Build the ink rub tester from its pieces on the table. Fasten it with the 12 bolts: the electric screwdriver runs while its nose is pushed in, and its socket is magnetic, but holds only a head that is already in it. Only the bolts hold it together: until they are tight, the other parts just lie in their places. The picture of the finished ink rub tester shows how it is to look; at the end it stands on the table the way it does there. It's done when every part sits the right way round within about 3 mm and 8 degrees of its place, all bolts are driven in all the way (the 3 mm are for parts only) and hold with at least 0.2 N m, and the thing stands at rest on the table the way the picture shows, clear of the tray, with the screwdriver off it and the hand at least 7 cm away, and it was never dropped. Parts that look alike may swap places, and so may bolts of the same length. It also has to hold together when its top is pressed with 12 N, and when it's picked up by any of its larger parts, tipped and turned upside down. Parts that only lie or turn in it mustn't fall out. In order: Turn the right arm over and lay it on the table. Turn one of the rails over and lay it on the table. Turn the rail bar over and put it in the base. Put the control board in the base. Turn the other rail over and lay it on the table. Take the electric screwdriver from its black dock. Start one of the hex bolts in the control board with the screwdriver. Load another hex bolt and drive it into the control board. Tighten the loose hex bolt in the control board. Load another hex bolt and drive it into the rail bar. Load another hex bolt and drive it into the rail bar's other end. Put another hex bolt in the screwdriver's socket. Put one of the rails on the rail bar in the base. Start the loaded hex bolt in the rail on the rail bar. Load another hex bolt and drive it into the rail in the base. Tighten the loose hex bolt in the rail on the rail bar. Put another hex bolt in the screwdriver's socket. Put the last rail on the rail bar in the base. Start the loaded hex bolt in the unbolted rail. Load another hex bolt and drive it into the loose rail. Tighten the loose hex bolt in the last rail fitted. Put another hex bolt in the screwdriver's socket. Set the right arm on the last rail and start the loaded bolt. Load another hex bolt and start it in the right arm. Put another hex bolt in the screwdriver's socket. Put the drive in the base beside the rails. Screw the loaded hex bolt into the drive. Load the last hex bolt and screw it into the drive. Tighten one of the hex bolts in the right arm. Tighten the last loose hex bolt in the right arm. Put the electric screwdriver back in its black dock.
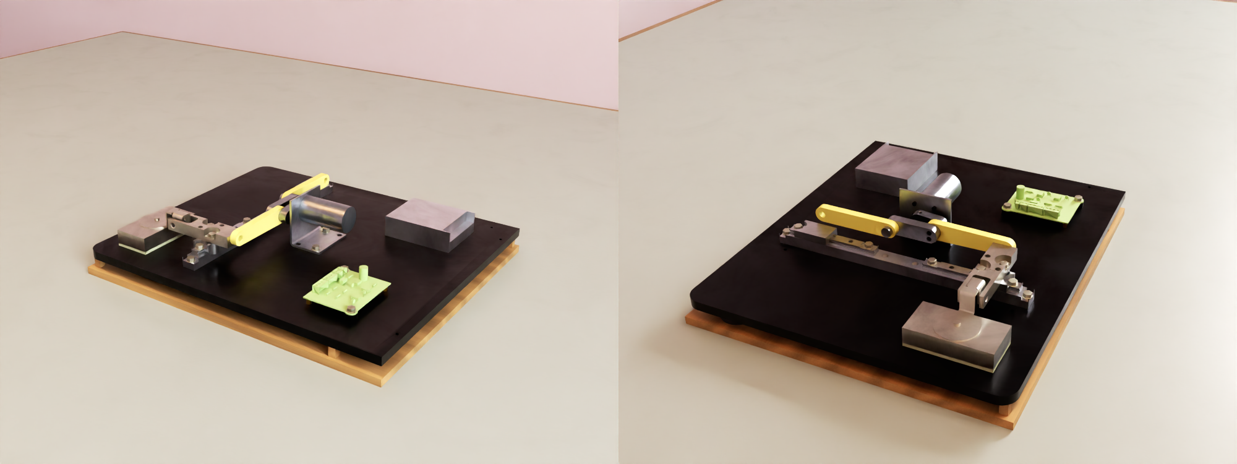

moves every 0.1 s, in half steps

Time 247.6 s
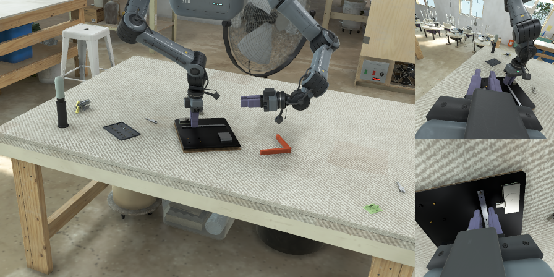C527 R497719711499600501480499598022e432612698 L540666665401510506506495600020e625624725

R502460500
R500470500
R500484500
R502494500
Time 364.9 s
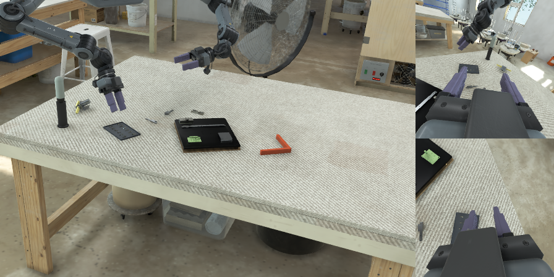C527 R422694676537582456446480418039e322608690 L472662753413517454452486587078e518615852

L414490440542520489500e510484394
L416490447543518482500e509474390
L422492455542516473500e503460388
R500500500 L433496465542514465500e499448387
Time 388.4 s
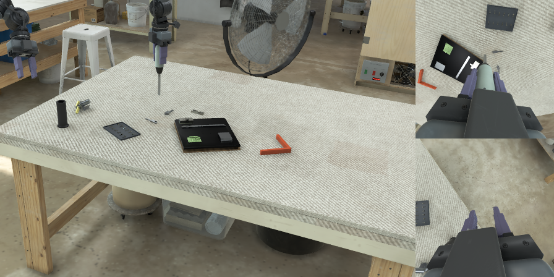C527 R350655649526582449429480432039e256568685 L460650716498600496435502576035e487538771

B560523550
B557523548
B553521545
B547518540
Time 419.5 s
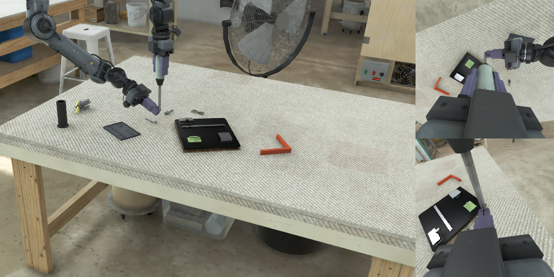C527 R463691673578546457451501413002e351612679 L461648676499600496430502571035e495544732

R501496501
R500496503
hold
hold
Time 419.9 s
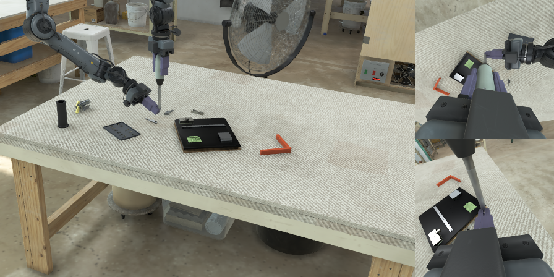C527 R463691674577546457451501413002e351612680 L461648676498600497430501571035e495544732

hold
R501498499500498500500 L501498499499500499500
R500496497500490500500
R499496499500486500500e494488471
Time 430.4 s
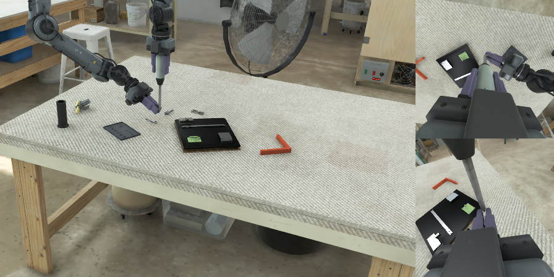C527 R463690673574546452445501417014e353614682 L460647676500600496407501536035e496547733

hold
hold
R499500501
R493504505
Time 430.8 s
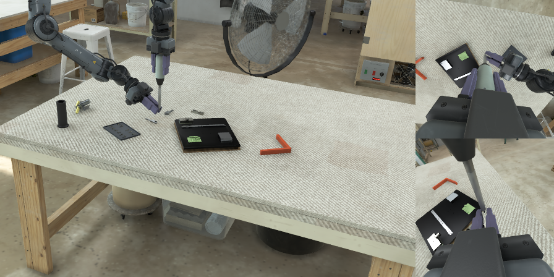C527 R463690674574546452445501417011e353614682 L460647676500600496407501536035e495547733

R483510509
R473518518499496504500
R465526527498490511505
R462530533497482524500e479488478 L506500500500502500500
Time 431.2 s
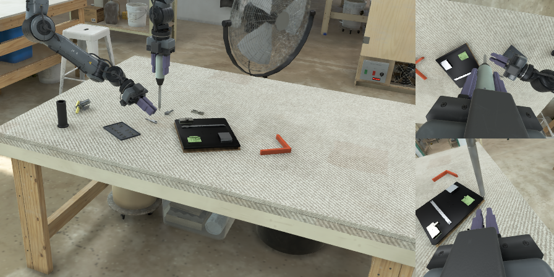C527 R456695679574551455450497414011e349614682 L460647676500600496407501536035e495547733

R464530534495472538504 L517504502500506500500
R464530534495466544500 L537512507500510500500
R458532538495466547506 L555518514500516500500
R457528536495466547500 L570526518500520500500
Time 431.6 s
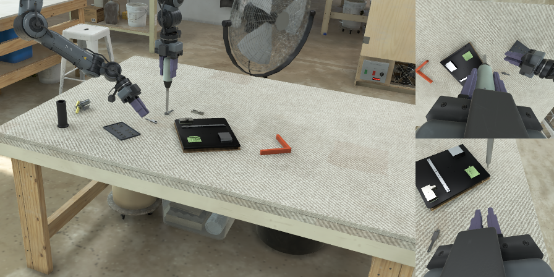C527 R447702687562572469476480405015e345610674 L469651678499600496411501545035e498547736

R457524536495464547500 L584534517499524499500
R456524531495464547503 L590538519499526499500
R456528531497466548505e514492488 L589538521500526500500e517504520
R456528531497466548500 L587538520500524500500
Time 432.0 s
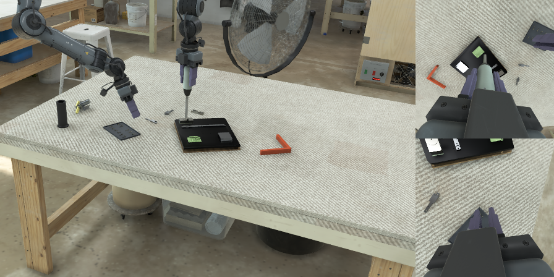C527 R436707694540590480510474404020e346607669 L489660683499600496421501562035e503549741

R456524531495466547500 L581536514499524499500
R452522535495464547500 L562536512499518499500
R449522535495464550503 L534536510500512500500
R452520532494466548500 L514532505
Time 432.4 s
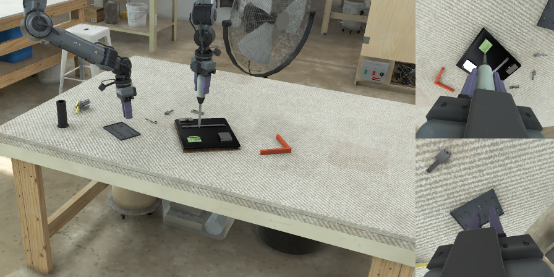C527 R425712701511598483544480412023e350610675 L501668685498600496430501571035e503552743

R453520531495466547500 L503526500
R459520528495470544500 L499514501
R464518522496472540500
R475512518497480530500 L501498499
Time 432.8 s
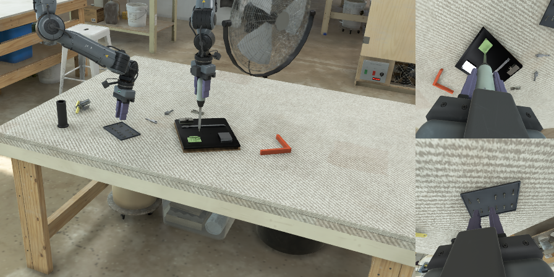C527 R416716706485597480566495425023e359614687 L501671686499600496430502571035e502555743

R483506509498488520504 L501498499
R492502503499494510500
hold
R500500500
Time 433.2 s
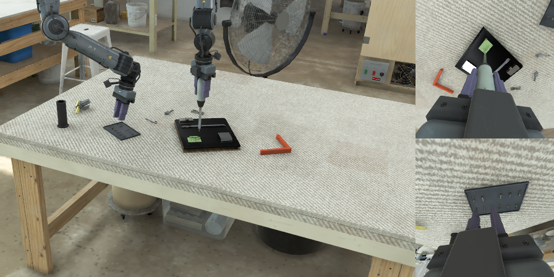C527 R414716707480596479569498428027e362615691 L501671686498600496429502571035e502555743

R500500500500500500497
hold
hold
R500500500500500500507
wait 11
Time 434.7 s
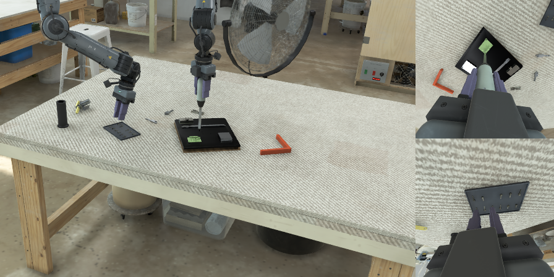C527 R414716707480596479569499428024e362615691 L501671686498600496429502571035e502555743

hold
hold
hold
hold
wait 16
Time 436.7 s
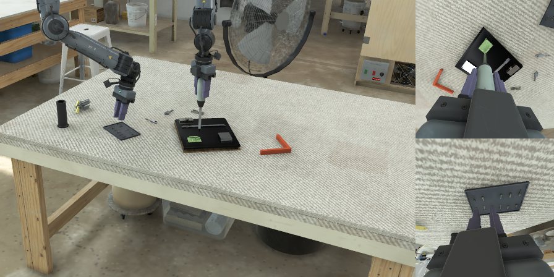C527 R414716707480596479569499428024e362615691 L501671686498600496429502571035e502555743

hold
hold
hold
hold
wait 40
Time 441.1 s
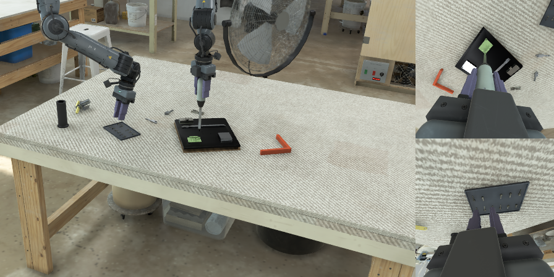C527 R414716707480596479569499428024e362615691 L501671686498600496429502571035e502555743

hold
hold
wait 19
R501502501500500500494 L500500500
R501512501500504500500 L500508500
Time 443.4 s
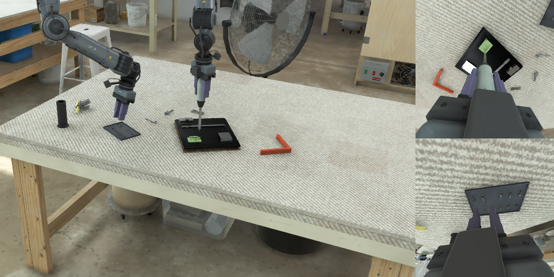C527 R414717707480596479569499428024e362615691 L501672686498600496429502571035e502555743

R500522500500508500485 L501518501
R499530499500510500500 L500526503
R499532499500510500500 L500526503
R500524500 L501518501
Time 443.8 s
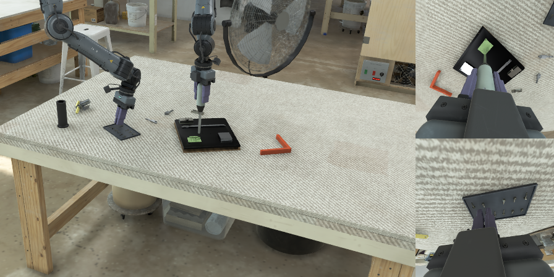C527 R414723707478595480564499423007e365615692 L501677686498600496429501571035e500559742

R501514501 L503510500
hold
hold
hold
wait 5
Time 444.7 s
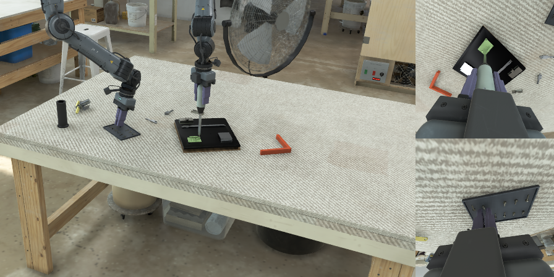C527 R414724708478596480564499423007e366614692 L501678686498600496429502571035e499560742

R500504500 L501500501
R500506500
R500506500 L501502501
R500506500 L500502500
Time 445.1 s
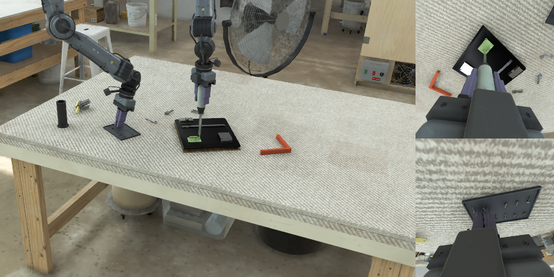C527 R414726708478596480564499423007e366614693 L501679686498600496429502571035e499561742

R500506500 L499504499
R499504501 L499506499
R499504501500502500500
hold
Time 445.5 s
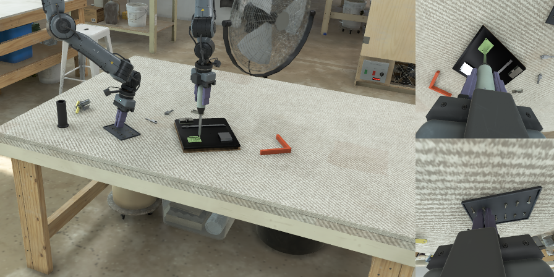C527 R414726708478595480563499423007e367614693 L501679686499600497429501571035e498561741

R499504501500500500493
hold
hold
hold
hold
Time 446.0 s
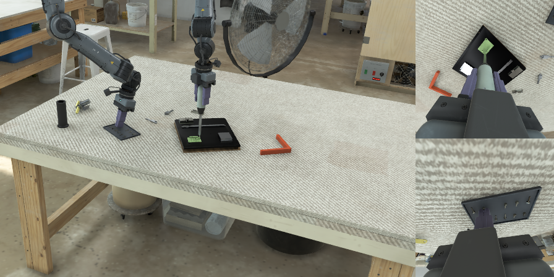C527 R414726708478596480564498423001e367614693 L501679686499600497429501571035e498561741

R497504500
hold
hold
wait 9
L497498500
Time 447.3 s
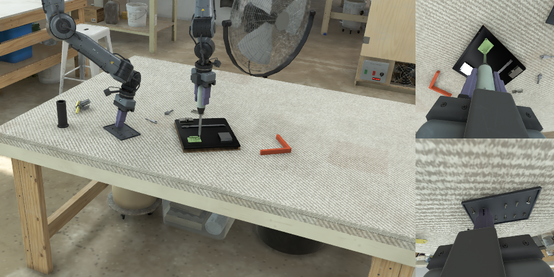C527 R414726708478596480564498423002e367614693 L501679686499600497429501571035e499561741

L497492500
hold
hold
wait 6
L500500500
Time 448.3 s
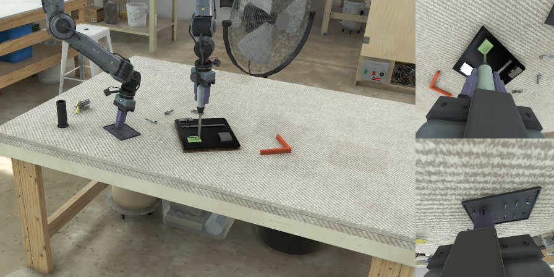C527 R414726708478596480564498423002e367614693 L501678686498600496429502571035e499560742

hold
L499502501
L500504503
L501504501
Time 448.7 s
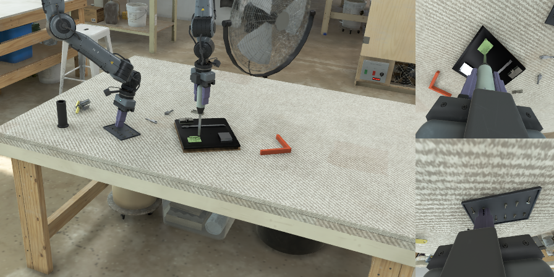C527 R414726708478596480564498423002e367614693 L501679686499600496429502571035e499561742

L500502500
hold
L500500500
hold
hold
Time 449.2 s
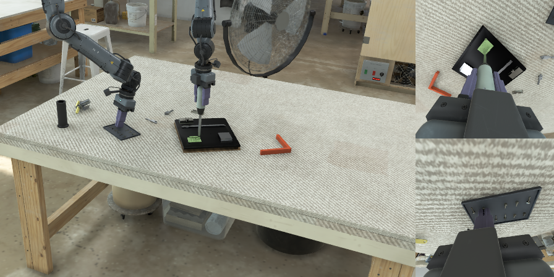C527 R414726708478596480564498423002e367614693 L501680686498600496429502571035e499561742

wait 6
L500500500
L500502500
L500502500
L500500500
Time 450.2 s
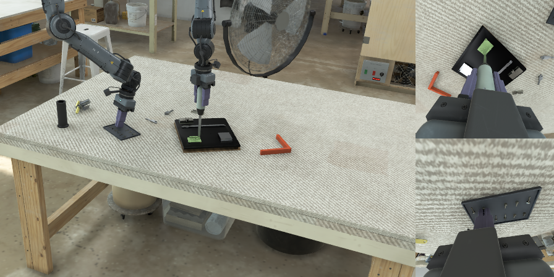C527 R414726708478596480564498423002e367614693 L501680686498600496429502571035e498562742

L500500500
L500502500
hold
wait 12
L500504500
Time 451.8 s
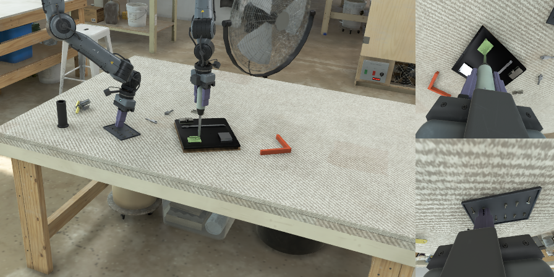C527 R414726708478596480564498423002e367614693 L501680686498600496429501571035e498562741

L500506500
hold
L501506501
hold
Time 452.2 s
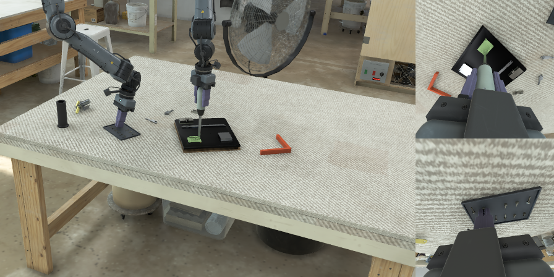C527 R414726708478596480564498423002e367614693 L501681686498600496429501571035e498563741

hold
L499504501
L499506499
hold
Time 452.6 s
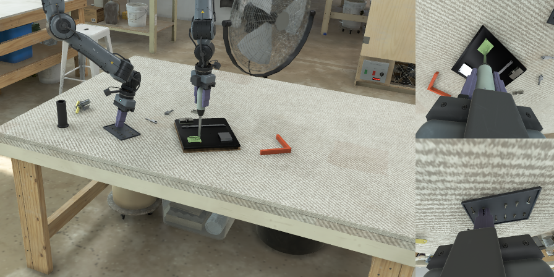C527 R414726708478596480564498423002e367614693 L501681686498600496429501571035e498563741

hold
hold
L501504501
L500506503
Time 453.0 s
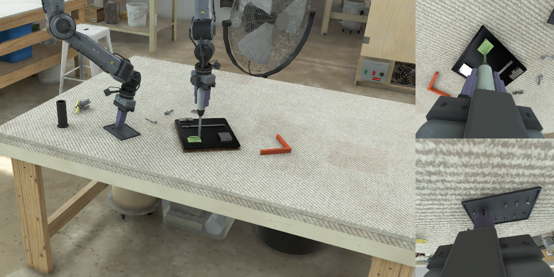C527 R414726708478596480564498423002e367614693 L501681686498600497430501571035e497563741

hold
hold
hold
hold
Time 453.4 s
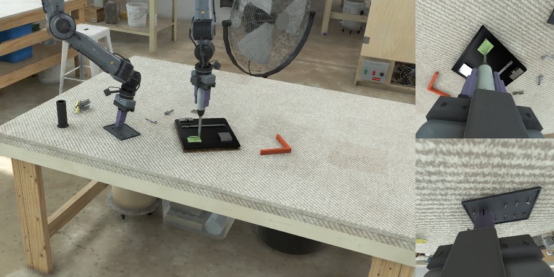C527 R414726708478596480564498423002e367614693 L501681686498600496429501571035e498563741

hold
hold
hold
hold
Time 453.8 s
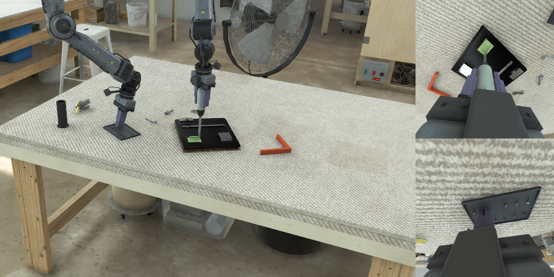C527 R414726708478596480564498423002e367614693 L501681686498600496429501571035e498563741

hold
hold
hold
hold
